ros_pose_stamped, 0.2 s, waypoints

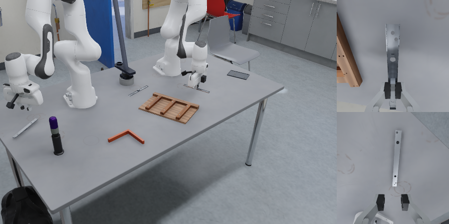R 116 -708 123, 1 0 -100, -83 -56 -1, 28. L 441 223 86, 1 0 -100, -32 95 0, 7. Camera 1582 -1088 986, -61 58 -54, 67 74 4
right_pose: {position: {x: 0.1160, y: -0.7076, z: 0.1234}, orientation: {x: -0.882, y: 0.471, z: -0.006, w: 0.001}}
right_gripper: {position: 0.0277}
left_pose: {position: {x: 0.4405, y: 0.2235, z: 0.0856}, orientation: {x: -0.160, y: 0.987, z: 0.001, w: 0.003}}
left_gripper: {position: 0.0069}

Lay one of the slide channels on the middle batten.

right_pose: {position: {x: 0.1042, y: -0.7000, z: 0.0904}, orientation: {x: -0.893, y: 0.451, z: -0.006, w: 0.000}}
left_pose: {position: {x: 0.4313, y: 0.1771, z: 0.0886}, orientation: {x: 0.001, y: 1.000, z: 0.000, w: -0.001}}
left_gripper: {position: 0.0000}
